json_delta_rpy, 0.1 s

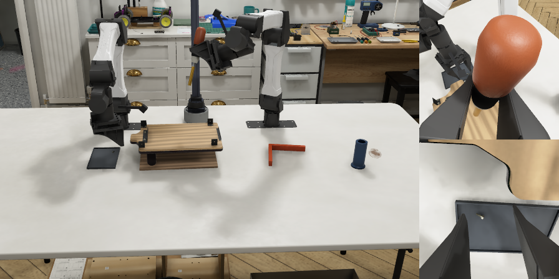R 294 -272 56, 3 1 -100, 96 28 3, 51. L 232 -8 361, -29 -87 -39, -81 44 -38, 29. Camera 1876 -40 835, -90 5 -44, 5 100 0

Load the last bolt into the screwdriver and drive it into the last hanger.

{"right": {"position": {"x": -0.6, "y": -2.5, "z": -0.9}, "rotation": {"roll": -0.5, "pitch": -0.7, "yaw": 5.6}, "grip": 0.59}, "left": {"grip": 0.25}}
